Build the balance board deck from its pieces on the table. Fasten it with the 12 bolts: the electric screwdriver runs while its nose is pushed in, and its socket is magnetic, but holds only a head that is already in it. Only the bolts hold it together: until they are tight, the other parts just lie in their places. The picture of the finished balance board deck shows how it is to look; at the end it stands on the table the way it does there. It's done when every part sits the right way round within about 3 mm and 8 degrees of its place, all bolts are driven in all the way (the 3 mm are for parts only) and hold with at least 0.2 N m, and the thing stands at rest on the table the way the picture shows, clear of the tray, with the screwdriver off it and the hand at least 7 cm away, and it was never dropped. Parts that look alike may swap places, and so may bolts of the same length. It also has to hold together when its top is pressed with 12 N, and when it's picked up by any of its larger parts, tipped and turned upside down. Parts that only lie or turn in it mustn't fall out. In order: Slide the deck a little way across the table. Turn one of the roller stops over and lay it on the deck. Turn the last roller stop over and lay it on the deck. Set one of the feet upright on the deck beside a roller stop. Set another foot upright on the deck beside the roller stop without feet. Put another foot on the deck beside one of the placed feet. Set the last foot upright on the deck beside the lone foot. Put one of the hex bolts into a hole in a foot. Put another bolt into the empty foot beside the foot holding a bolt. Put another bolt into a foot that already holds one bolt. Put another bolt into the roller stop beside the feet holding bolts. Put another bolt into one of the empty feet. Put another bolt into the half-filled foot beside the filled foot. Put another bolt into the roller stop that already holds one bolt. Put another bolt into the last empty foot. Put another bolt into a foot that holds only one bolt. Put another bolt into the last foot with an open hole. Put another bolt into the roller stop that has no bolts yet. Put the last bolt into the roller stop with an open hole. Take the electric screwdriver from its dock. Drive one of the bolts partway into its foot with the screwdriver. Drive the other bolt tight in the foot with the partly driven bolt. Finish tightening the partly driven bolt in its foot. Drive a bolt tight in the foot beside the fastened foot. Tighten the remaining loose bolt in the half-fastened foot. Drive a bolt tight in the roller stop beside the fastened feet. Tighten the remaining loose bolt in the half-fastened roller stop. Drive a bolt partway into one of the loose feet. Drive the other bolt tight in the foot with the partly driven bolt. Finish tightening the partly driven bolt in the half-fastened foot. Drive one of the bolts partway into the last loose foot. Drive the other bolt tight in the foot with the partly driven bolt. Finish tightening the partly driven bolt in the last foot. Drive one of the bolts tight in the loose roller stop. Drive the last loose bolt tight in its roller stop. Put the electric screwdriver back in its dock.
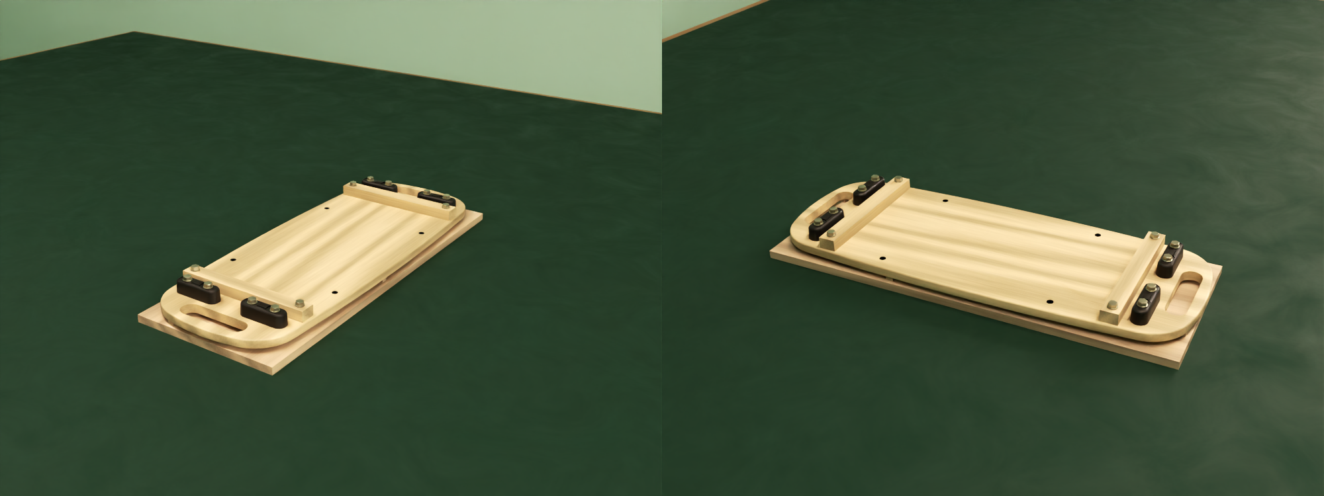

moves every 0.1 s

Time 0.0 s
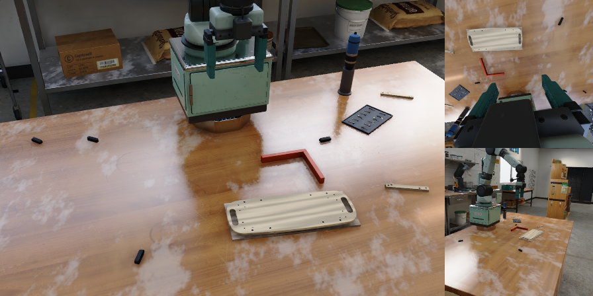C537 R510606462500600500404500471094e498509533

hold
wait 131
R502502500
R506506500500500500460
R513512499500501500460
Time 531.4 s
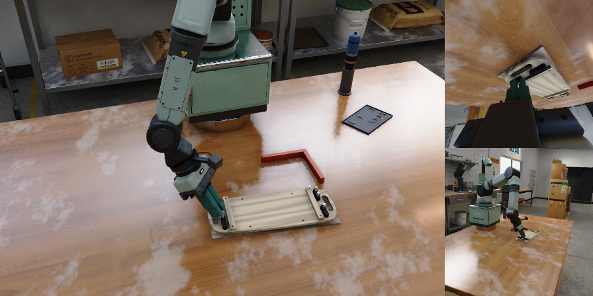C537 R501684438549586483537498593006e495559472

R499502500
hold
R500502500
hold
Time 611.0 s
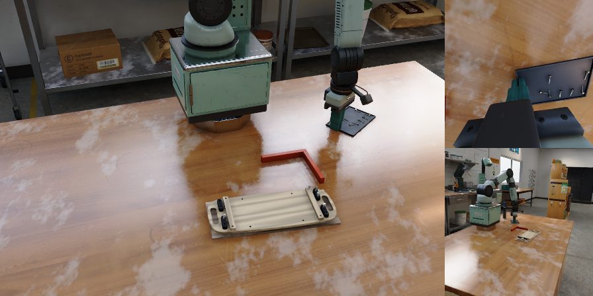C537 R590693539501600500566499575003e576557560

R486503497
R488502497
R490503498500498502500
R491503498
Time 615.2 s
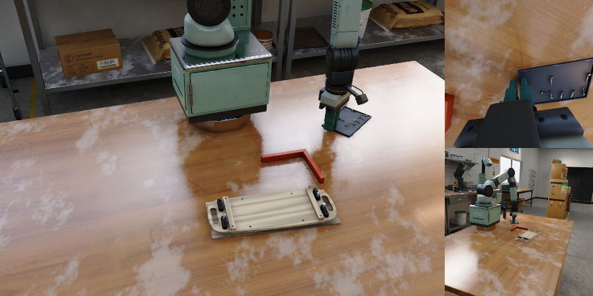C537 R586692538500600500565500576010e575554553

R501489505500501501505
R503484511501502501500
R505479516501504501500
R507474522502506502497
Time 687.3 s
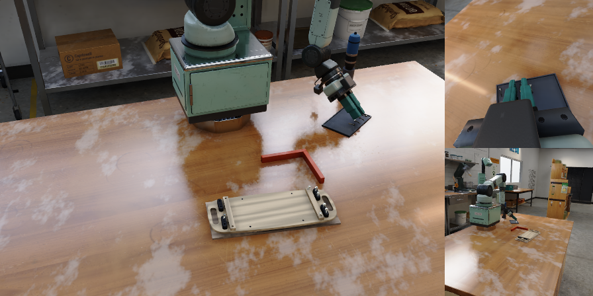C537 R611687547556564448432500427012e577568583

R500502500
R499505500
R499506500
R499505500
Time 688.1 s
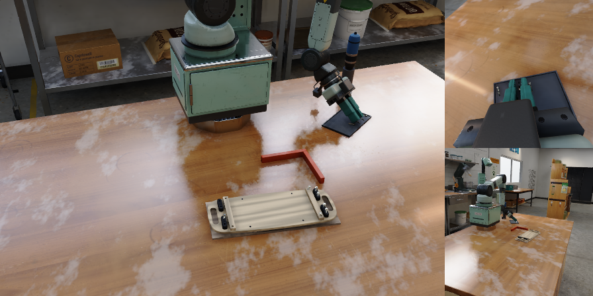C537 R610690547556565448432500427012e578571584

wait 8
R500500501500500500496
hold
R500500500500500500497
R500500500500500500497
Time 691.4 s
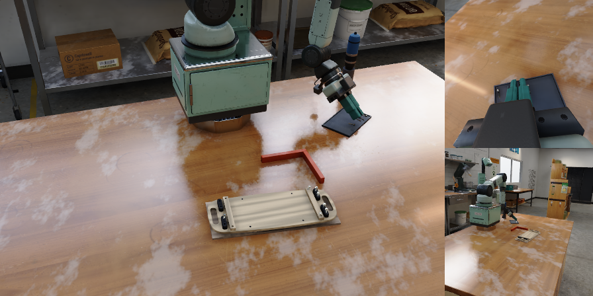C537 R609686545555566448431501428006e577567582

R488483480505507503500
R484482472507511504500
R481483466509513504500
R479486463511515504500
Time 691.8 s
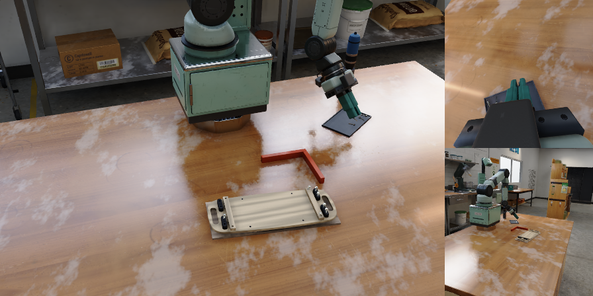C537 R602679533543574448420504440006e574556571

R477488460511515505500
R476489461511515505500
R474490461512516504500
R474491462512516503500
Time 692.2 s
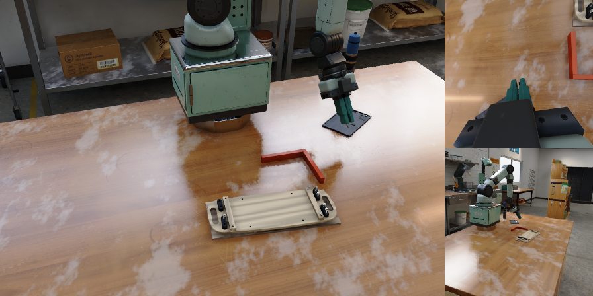C537 R593675519529583453410507458006e570545554

R474492462512516503500
R473493462512516502500
R471493463512515502500
R471493464513515501500
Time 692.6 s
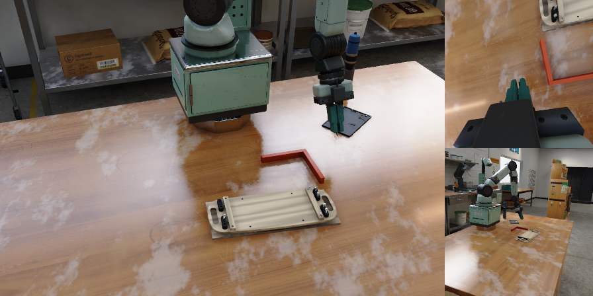C537 R580671502516592464402510483006e561538536

R471493465513516501500
R471495466512516500500
R470497467512516500500
R468499469513515499500
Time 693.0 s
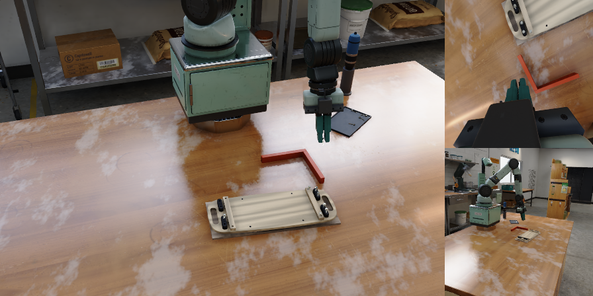C537 R568670489509597479401511507006e550534520

R467499471512515499500
R465499471512515498500
R465500472512515498500
R464501472513516497500
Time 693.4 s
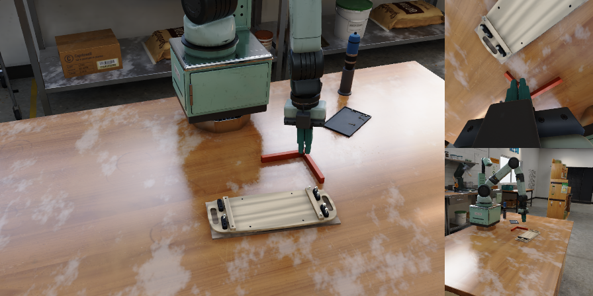C537 R554670477509599494405511530006e537534506

R465503473512516497500
R463502473512515496500
R462502475512515496500
R459501473512516495500
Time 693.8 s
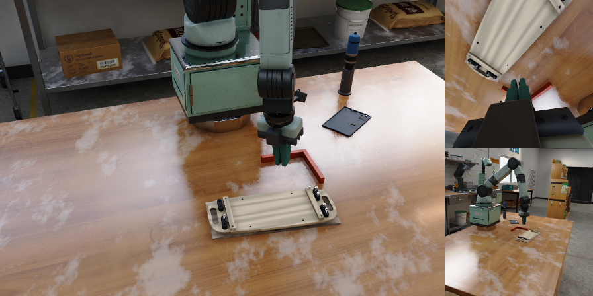C537 R538670467515598509415509552006e524537494

R459503473511516495500
R459505474511515495500
R460508476511515494500
R459509477510515493500
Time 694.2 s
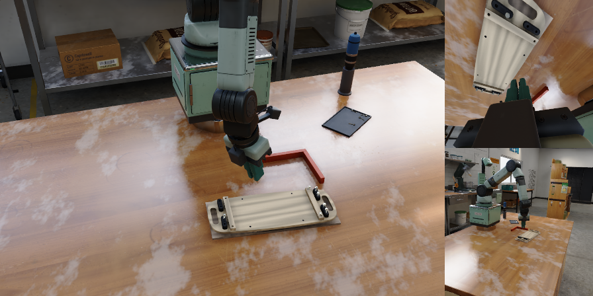C537 R521673456526594519430505571006e510543484

R459511478510516493500
R462511480510515493500
R463512481509514494500
R469511484507511495500
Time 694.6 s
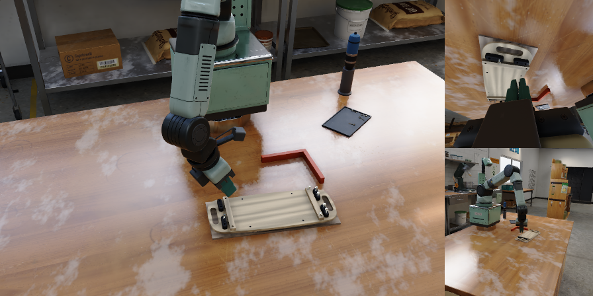C537 R507677449538589525444501583006e496554475

R475512488505508496500
R485511493503505497500
R492509497501503498500
R498506499
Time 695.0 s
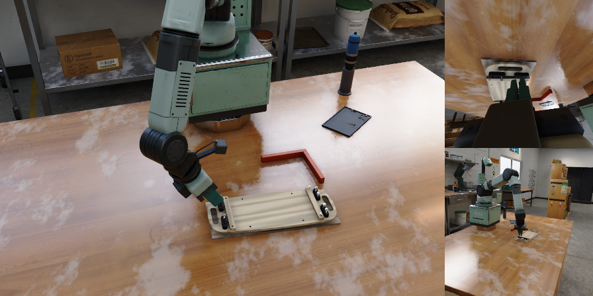C537 R500681446545586526452499587006e489561471

R500504500500501500500
R501502500
hold
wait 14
R500501500
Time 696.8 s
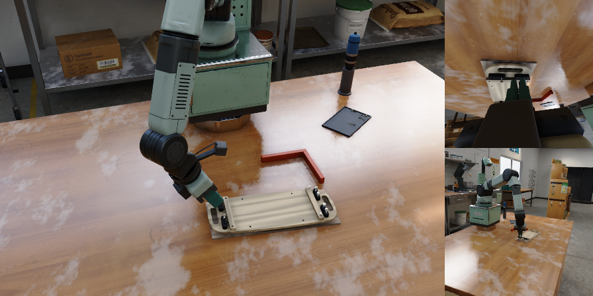C537 R500682446545586525452499588006e489562471

R500503500500499500500
R501505499
R501505499
R501504499
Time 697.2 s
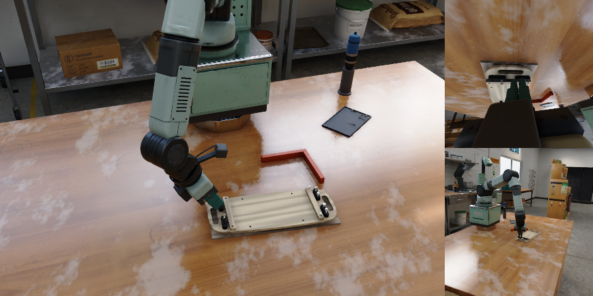C537 R500684446545586526452499587006e489563471

hold
hold
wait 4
R500499501
R500499502
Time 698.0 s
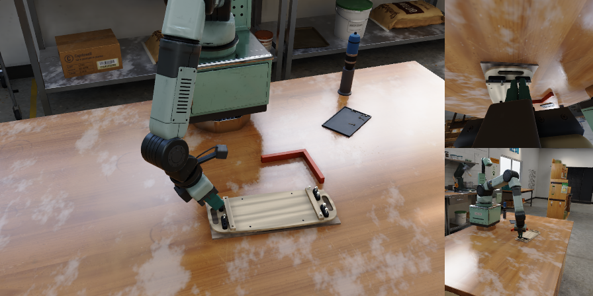C537 R501684446545586526452499587006e489564470

hold
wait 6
R500500499
hold
hold
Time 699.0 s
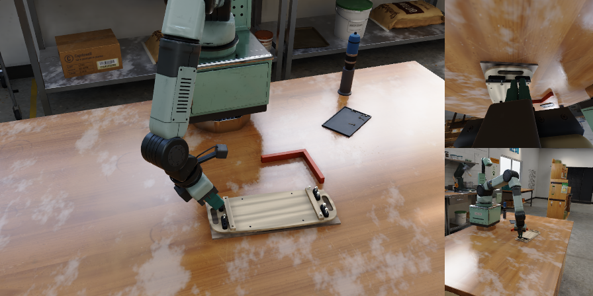C537 R501684446545586526452499587006e489563470

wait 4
R501501500
R501502500
R500502500
R500502500
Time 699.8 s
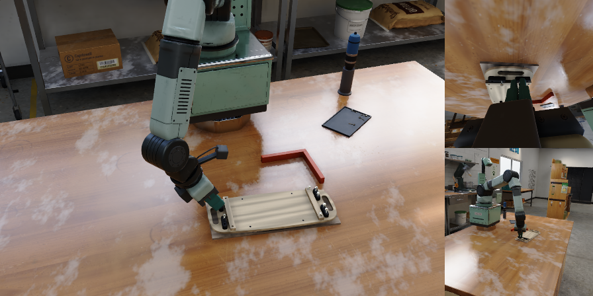C537 R501685446545586526452499587006e489564470

R500502500
hold
hold
hold
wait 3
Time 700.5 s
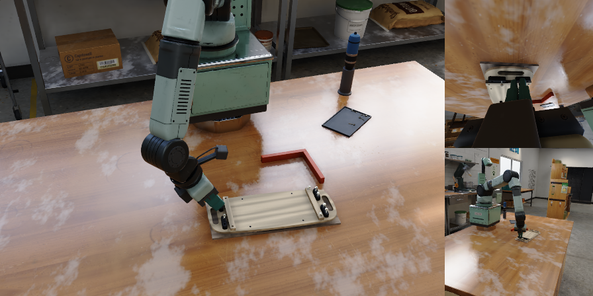C537 R501685446545586526451499587006e489564470

hold
hold
hold
hold
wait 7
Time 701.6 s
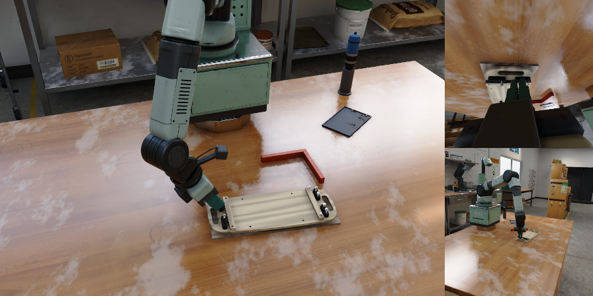C537 R501685446545586526451499587006e489564470

hold
hold
hold
hold
Re490500501
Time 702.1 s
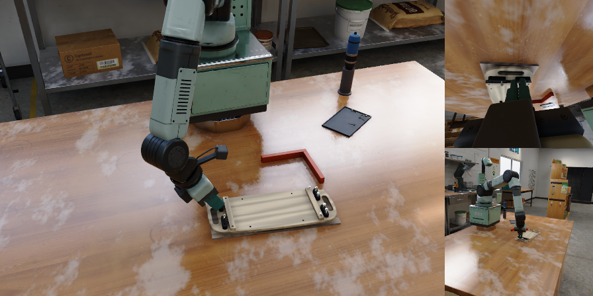C537 R501685446545586526451499587006e489564470

R499501501
R499499501
hold
hold
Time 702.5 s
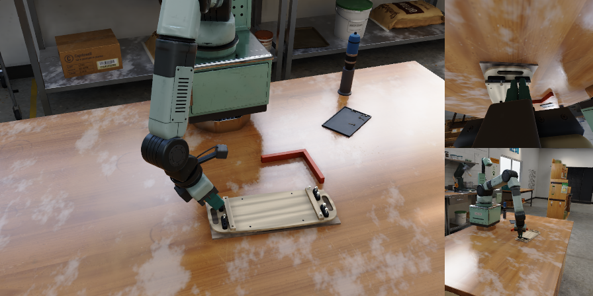C537 R501684446545586526451499587006e486563471

R499499500
hold
hold
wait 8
R501500499
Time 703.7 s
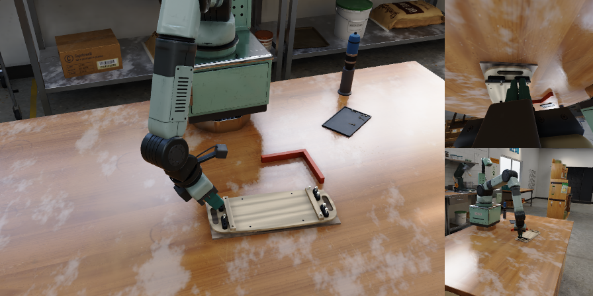C537 R500684446545586526452499587006e486563471

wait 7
R499500500
hold
hold
hold
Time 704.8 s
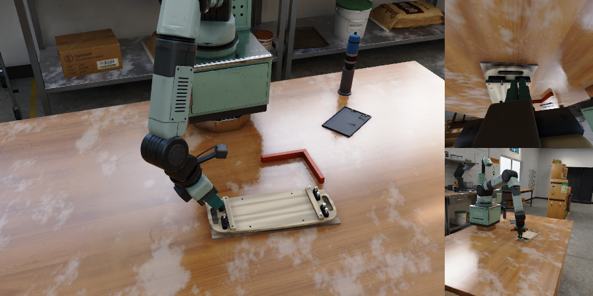C537 R500684446545586526452499587006e486563471

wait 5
R500501500
R500502500
R500502500
R500502500
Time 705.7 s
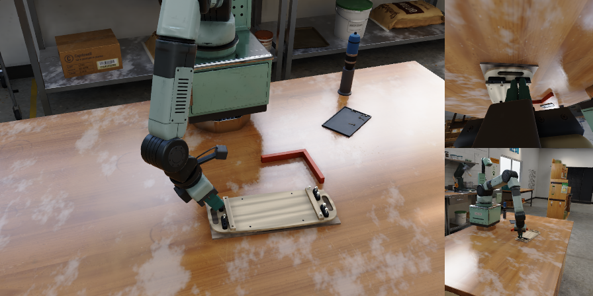C537 R500685446545586526452499587006e486564471

R500502500
R500502500
R500502500
R500502500
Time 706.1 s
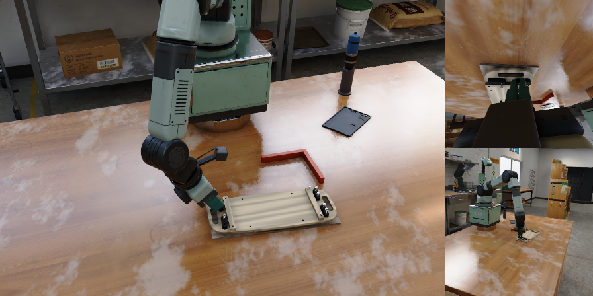C537 R500686446545586526452499587006e486564470

R500502500
R499502500
hold
R500502500
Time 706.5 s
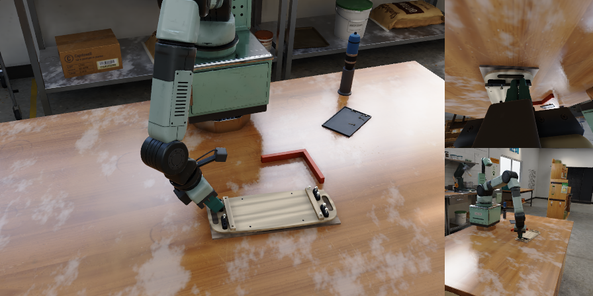C537 R500686446545586526452499587006e486565470

hold
R500502500
R500502500
R500502500
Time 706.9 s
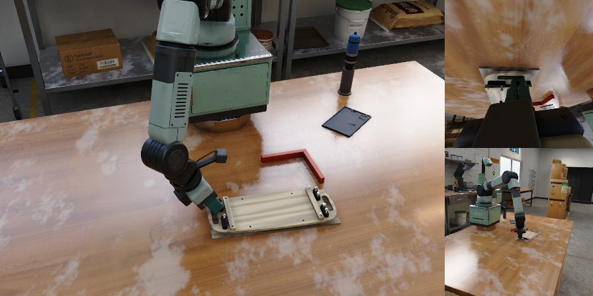C537 R500687446545586526452499587006e486566470

R500502500
hold
hold
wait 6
Re492501501
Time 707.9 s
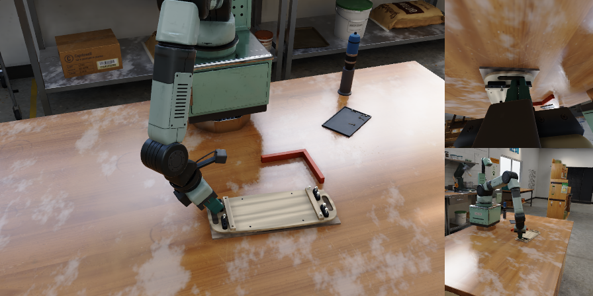C537 R500687446545586526451499587006e485566470

hold
hold
hold
hold
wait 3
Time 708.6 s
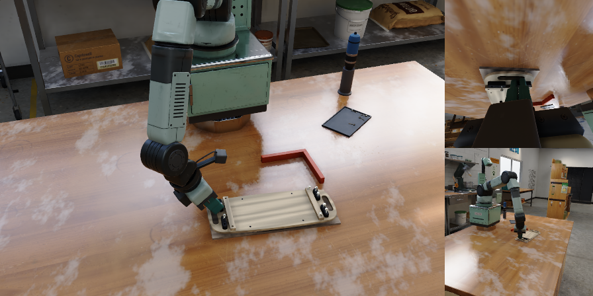C537 R500687446545586526451499587006e483566470

hold
hold
R500502500
R499502500
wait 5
R499502499
R500502498
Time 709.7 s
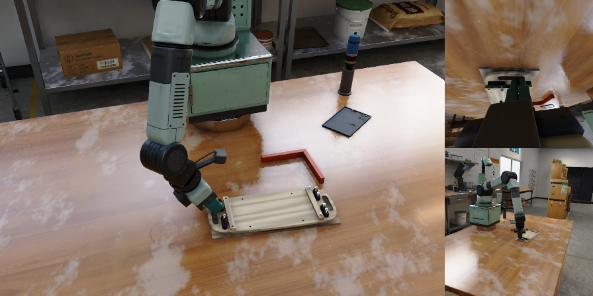C537 R500687445545585526451499587006e483566470

hold
hold
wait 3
R500501499
R500500500
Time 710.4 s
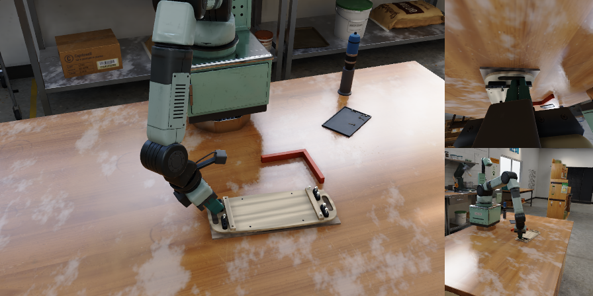C537 R500687445545585526451499587006e483566470

R500500500500500501511
hold
hold
hold
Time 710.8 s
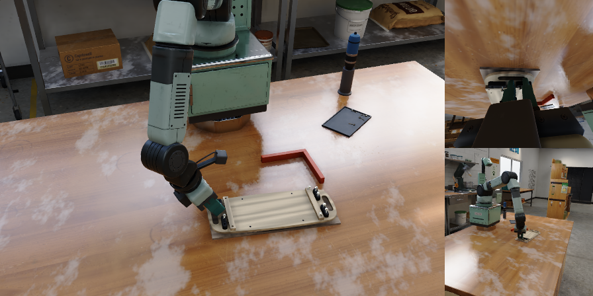C537 R500687445544586526451499587017e484566470

hold
hold
hold
hold
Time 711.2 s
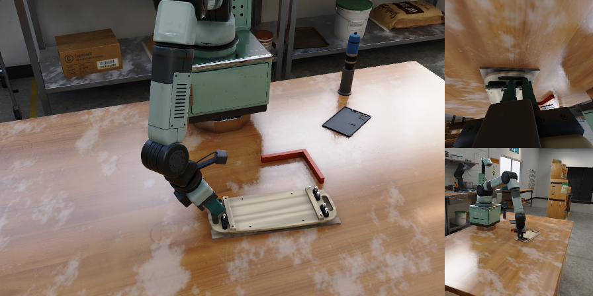C537 R500687445544586526451499587017e484566470

hold
hold
hold
hold
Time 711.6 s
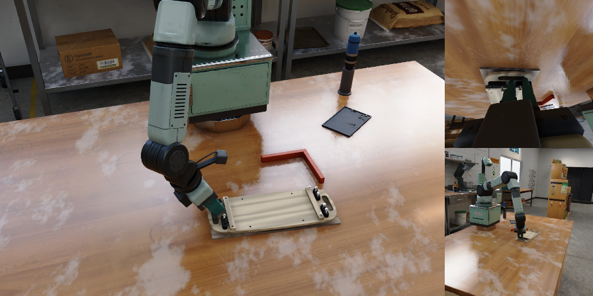C537 R500687445544586526451499587017e484566470

hold
hold
hold
hold
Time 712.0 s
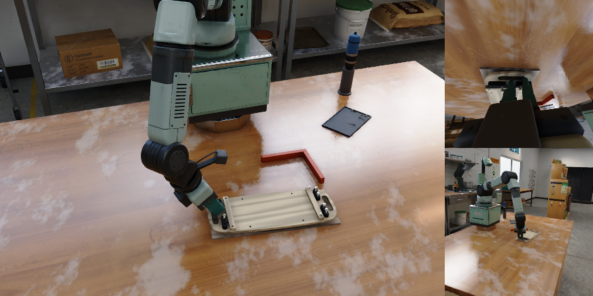C537 R500687445544586526451499587017e484566470

hold
hold
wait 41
R500498500
R501496500
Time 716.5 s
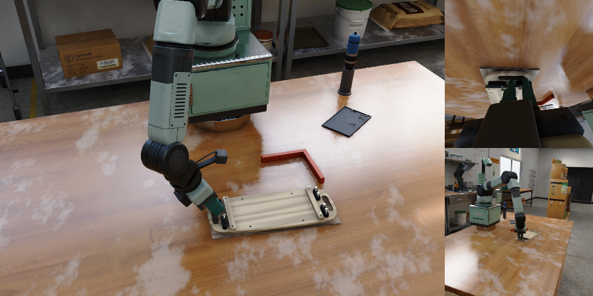C537 R500687445544586526451499587017e484566470

R504493501499499500500
R508489504498498501495
R516485508496495502500
R525483511494492503500
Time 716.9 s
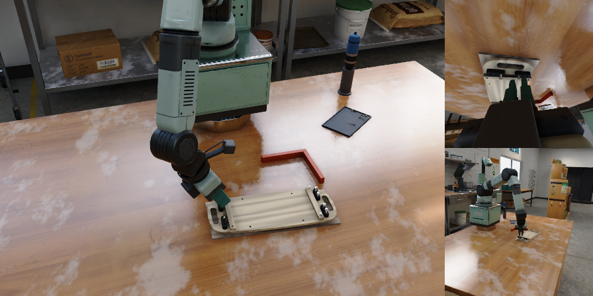C537 R505682447542588525447501585012e487560472

R532483516492489504500
R538482521491487506500
R541485523490486506500
R542488522489486506500
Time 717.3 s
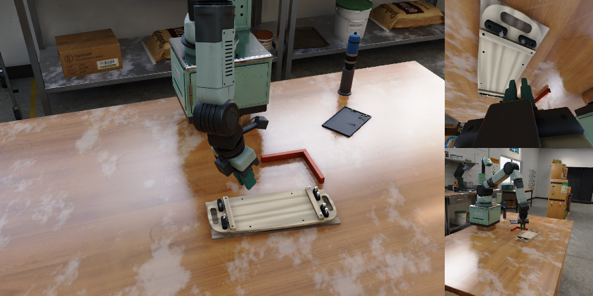C537 R521675456531593519432507573012e498548479

R542491523488486506500
R545492524488485505500
R544493526488485505500
R543492526488485505500
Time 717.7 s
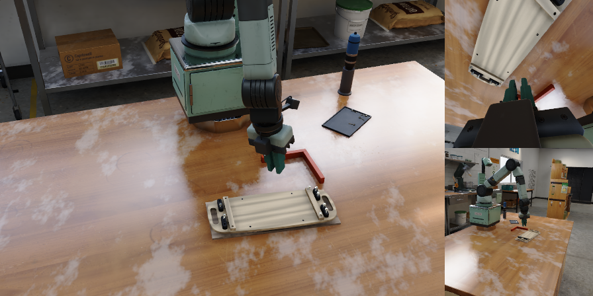C537 R539672465520598508418513555012e512540487

R543492528488484504500
R544492530488484504500
R543494532487485504500
R543495533487485503500
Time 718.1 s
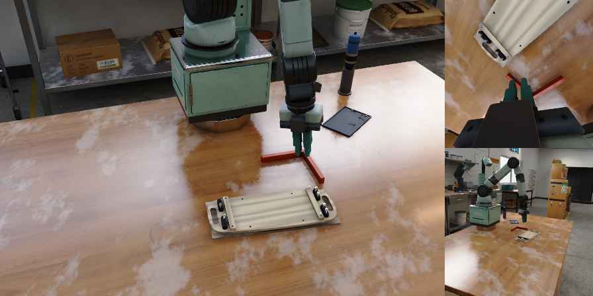C537 R557669478514599493407515533012e529534499

R540497533487485503500
R537498533487485503500
R537500535487484502500
R534501534487485502500
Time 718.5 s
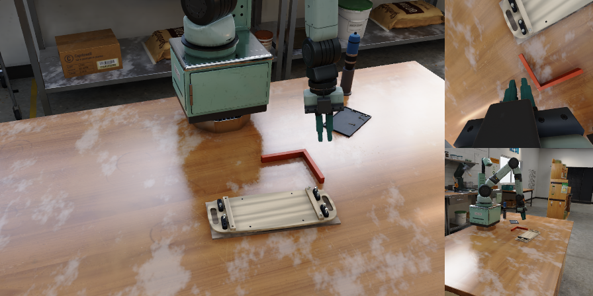C537 R572669491514597479402516509012e546533516

R533503535487485502500
R534504538486485501500
R533506540486485500500
R532507543486484500500
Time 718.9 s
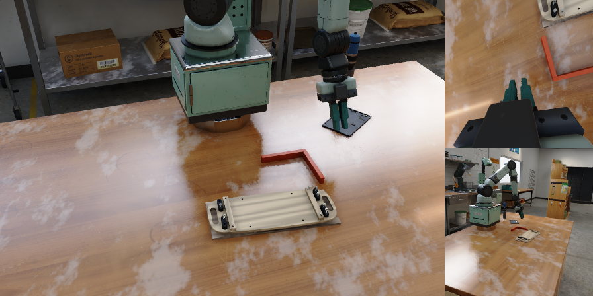C537 R584670505518592465402514488012e561537539

R530508543487485500500
R530509544487485499500
R529510544486485499500
R527509544486484498500
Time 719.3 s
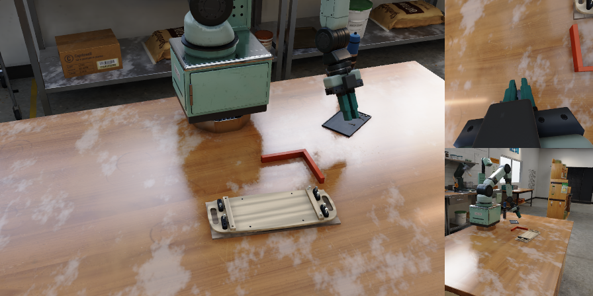C537 R597674522527584453407510465012e569545563

R527510543486485498500
R527512542487485497500
R525515541488486497500
R523516539488487497500
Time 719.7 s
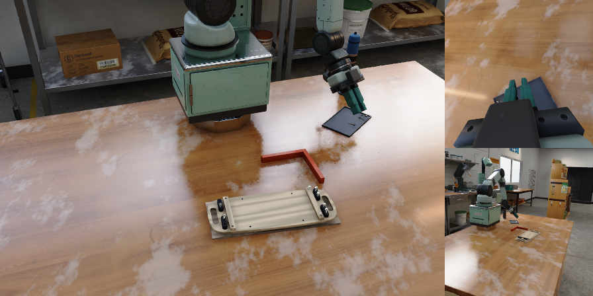C537 R609679542542572445418503442012e571556585

R519515533490489497500
R514514525493491498500
R509513517496494498500
R505510509497497499500
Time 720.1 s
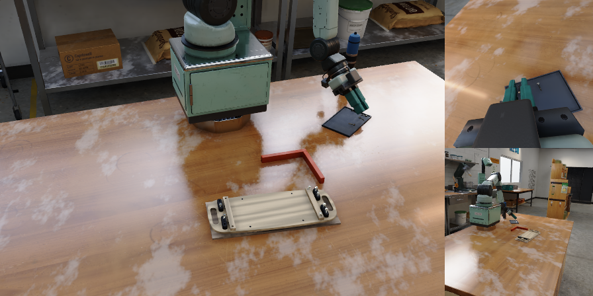C537 R614684550550565443425500434012e570567597

R502507504
R501503501
R500502500
hold
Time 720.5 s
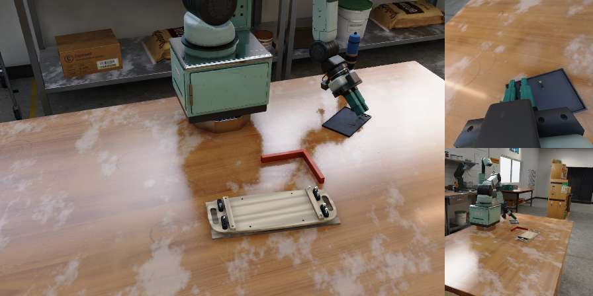C537 R615686552551564443426499433012e571569598

hold
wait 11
R500502500
R500504499
R500506499
